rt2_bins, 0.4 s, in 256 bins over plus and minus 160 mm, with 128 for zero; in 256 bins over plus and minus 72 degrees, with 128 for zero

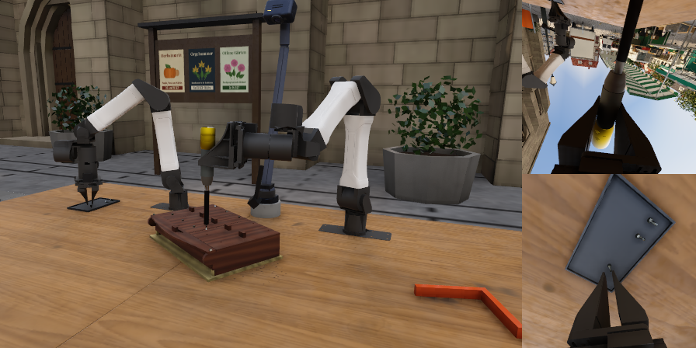R 186 -574 26, 2 -2 -100, -70 71 -3, 12. L 393 5 232, 23 -97 4, 97 23 3, 29. Camera 1119 433 368, -91 -37 -19, -38 93 1

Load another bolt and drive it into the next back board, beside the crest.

0 127 129 123 130 129 128 215 128 128 128 128 128 128 172
